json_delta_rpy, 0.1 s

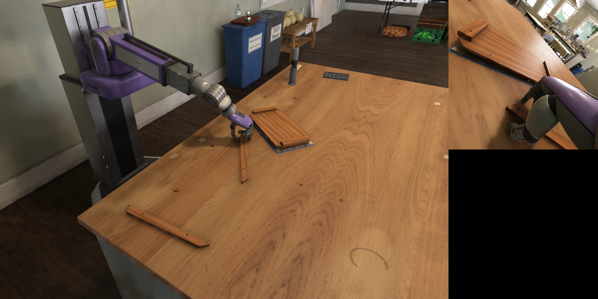R 703 71 16, 0 0 -100, 86 52 0, 27, tips 15 14 122, 15 75 123, 7 35 84, -8 32 77, -18 31 68. Base. Camera 1244 -839 698, -47 67 -58, 83 56 -2

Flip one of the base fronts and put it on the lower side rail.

{"arm": {"position": {"x": -0.1, "y": 0.0, "z": 4.8}, "grip": 0.28, "thumb": {"thumb_x": -0.1, "thumb_y": 4.4, "thumb_z": -0.1}, "middle": {"middle_x": 0.8, "middle_y": 0.6, "middle_z": 1.5}, "little": {"little_x": -0.5, "little_y": 0.4, "little_z": 1.2}}}
